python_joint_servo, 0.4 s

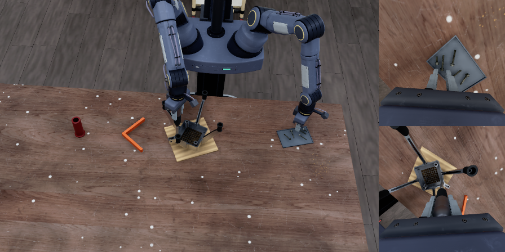R joints -17 41 -10 91 -16 53 -38, 509 -145 214, 0 0 -100, 85 -53 0, 31. L joints 15 50 -27 102 11 20 18, 394 410 30, 0 0 -100, 86 -51 0, 19. Torso joints 574. Base. Camera 1623 -53 1661, -59 -2 -81, -7 100 2
right.servo_j([-0.299, 0.715, -0.183, 1.588, -0.287, 0.925, -0.664])
right.gripper.move(0.031)
left.servo_j([0.264, 0.871, -0.477, 1.787, 0.184, 0.356, 0.320])
left.gripper.move(0.019)
torso.move(0.574)
base.move(0.000, 0.000, 0.000)

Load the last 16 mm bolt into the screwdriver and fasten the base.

right.servo_j([-0.299, 0.718, -0.183, 1.588, -0.287, 0.919, -0.661])
right.gripper.move(0.000)
left.servo_j([0.266, 0.874, -0.475, 1.781, 0.181, 0.359, 0.315])
